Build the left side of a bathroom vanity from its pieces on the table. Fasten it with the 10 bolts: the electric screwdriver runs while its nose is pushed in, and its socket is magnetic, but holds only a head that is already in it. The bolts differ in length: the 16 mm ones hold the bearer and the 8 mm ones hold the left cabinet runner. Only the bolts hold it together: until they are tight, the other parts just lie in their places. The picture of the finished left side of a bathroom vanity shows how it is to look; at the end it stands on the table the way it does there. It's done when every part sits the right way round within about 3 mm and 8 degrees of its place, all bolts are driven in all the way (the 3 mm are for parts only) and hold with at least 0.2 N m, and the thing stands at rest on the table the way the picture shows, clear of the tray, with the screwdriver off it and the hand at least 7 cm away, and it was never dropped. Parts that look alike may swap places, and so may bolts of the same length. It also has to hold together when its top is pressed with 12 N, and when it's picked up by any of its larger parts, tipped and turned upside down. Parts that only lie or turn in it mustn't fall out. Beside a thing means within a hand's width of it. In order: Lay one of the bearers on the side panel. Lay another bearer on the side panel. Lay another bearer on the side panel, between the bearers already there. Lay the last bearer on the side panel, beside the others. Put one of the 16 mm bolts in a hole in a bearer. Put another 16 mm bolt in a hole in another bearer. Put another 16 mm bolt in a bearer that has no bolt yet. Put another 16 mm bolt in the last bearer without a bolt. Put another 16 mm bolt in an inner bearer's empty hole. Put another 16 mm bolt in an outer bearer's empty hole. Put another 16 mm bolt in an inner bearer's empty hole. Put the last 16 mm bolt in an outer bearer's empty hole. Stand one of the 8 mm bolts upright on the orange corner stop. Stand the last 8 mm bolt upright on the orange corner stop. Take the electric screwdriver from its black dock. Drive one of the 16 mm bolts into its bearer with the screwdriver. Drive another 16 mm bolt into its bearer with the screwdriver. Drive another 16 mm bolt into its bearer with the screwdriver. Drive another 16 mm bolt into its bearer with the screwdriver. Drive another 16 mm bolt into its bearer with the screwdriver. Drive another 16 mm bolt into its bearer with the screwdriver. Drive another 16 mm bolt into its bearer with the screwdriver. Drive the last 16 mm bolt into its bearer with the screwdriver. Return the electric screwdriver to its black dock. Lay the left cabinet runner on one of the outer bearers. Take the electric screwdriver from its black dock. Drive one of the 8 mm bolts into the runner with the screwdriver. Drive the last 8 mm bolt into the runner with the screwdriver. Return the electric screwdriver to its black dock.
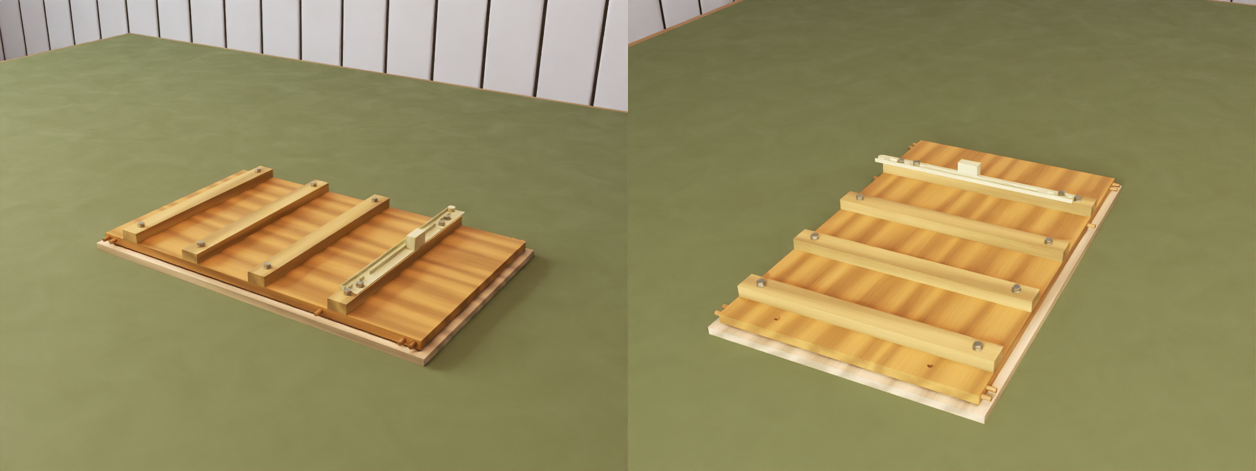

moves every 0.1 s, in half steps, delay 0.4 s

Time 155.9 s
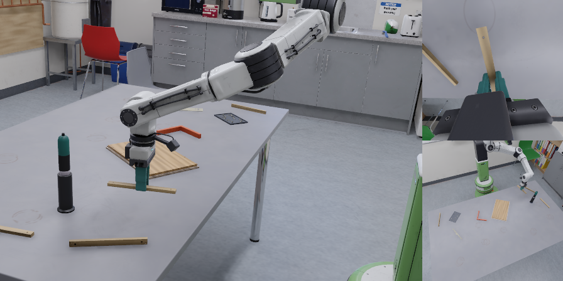C521 R456660562500600500508500600015e523564533

R494494609500478500500
R495498607500478500500
R500500606500478500500e458512555
R500502606501478502500
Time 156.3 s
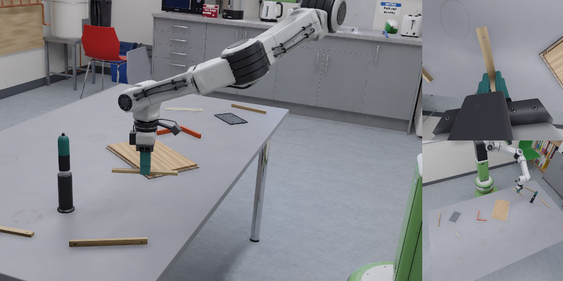C521 R456658585501600500492500600015e514564541

R499502609501478502500
R498504608500478500500e458512571
R498506608500478500500
R499506609500478500500
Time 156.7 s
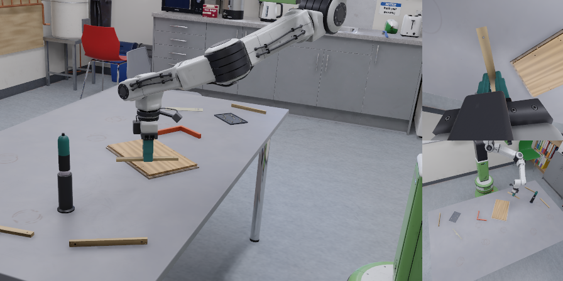C521 R455657608501600500476500597015e505567553

R500508606500478500500e469514583
R496508605501478502500
R495516597501480502500
R495526586501482502500
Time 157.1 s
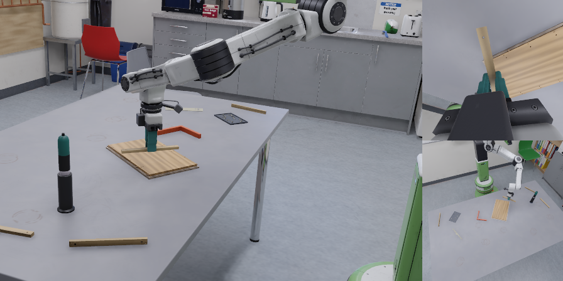C521 R455659631501600501460500592015e497571569

R498538568500486500500
R498548547500490500500e499522559
R500552527501494502500
R499542511
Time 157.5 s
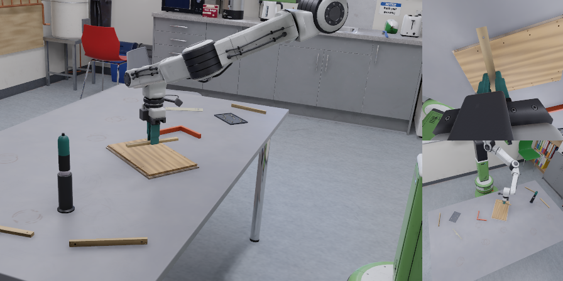C521 R454662653501600501446500584015e492575587

R501530504
R500516500
R500508500
hold
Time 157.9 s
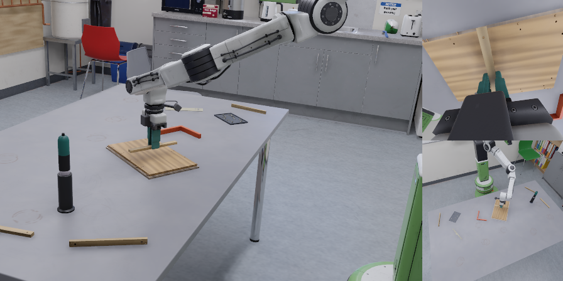C521 R454672662501600501440500580015e493580597

hold
hold
hold
hold
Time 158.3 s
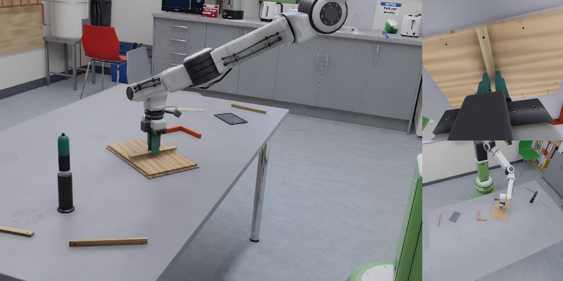C521 R454675662501600501441499580015e494581598

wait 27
R500502500497500500500
R498504501496500498500
R498506501
R500504500
R499504498
hold
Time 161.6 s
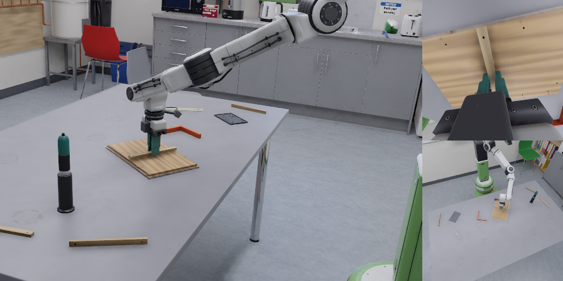C521 R454676662501600500441500580015e494581600

hold
R501500502
hold
R498500501
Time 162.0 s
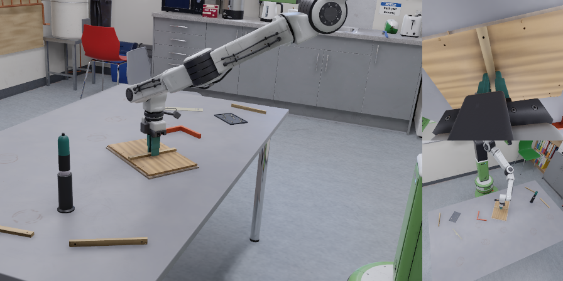C521 R453677662502600500440501580015e494582600

hold
R500500500
hold
hold
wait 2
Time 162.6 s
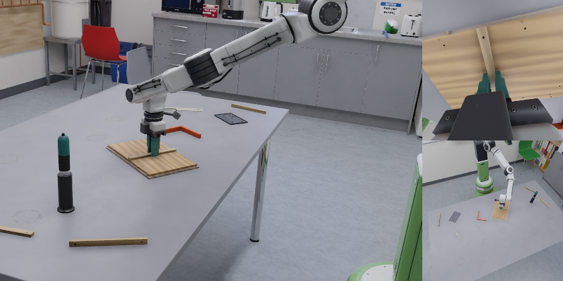C521 R454677662502600499440501580015e494582601

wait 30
R500500500500500500515
hold
hold
hold
hold
hold
R500500500
hold
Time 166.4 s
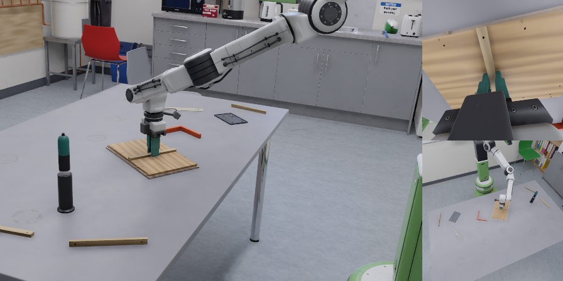C521 R453677662501600499440501580025e494582600

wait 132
R500494500
R502490499
R500478500
R500466500
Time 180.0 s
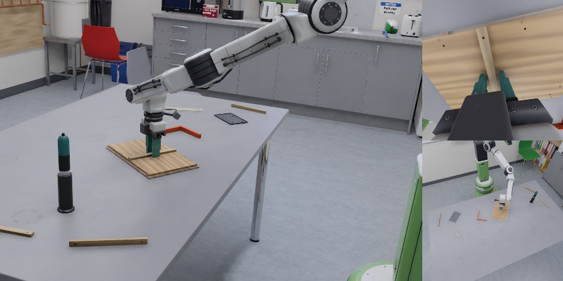C521 R453677662501600500440501580030e494582601

R500450500
R500442497e484466479
R499442498
R500450500
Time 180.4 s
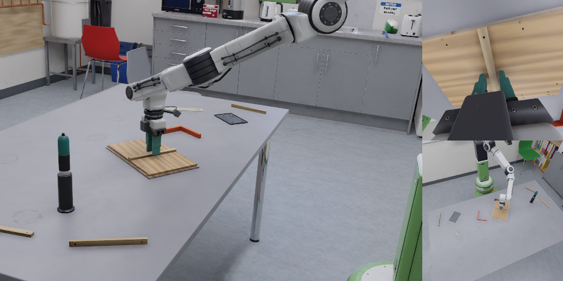C521 R453673662501600500441501580030e493580599

R501464502
R501478502
hold
hold
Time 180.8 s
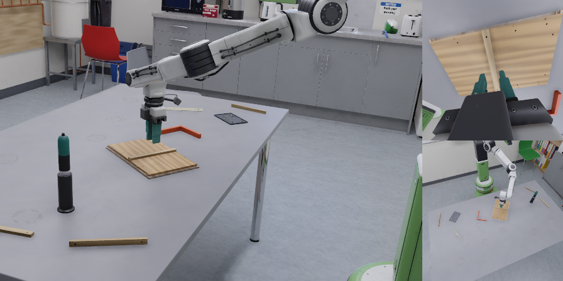C521 R453661662501600500441501580030e490574594

hold
hold
hold
hold
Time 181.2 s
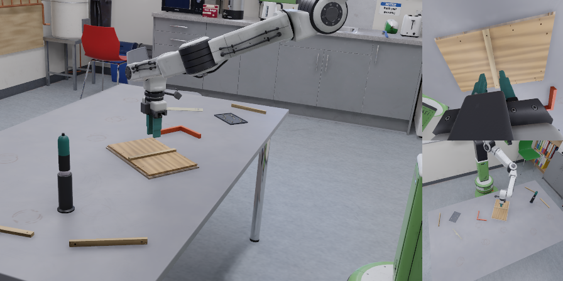C521 R454658662502600500441501580030e490572594

hold
B502501500
R500498500 B506503500
B509504500
B513505500
B517507500
B520509500
B523511500
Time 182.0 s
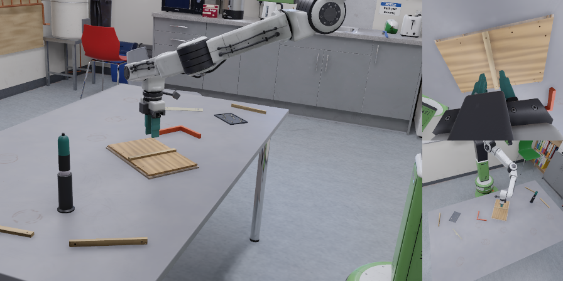C521 R451658662501600500441501580030e487572594

B526512500
B529513500
B532514500
B534514499
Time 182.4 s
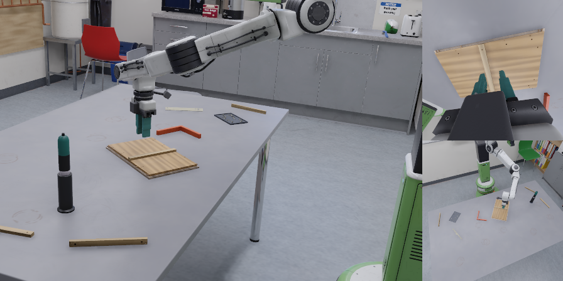C521 R440658661501600500441501580030e478572593

B535515499
B536516500
B537517500
B537517500
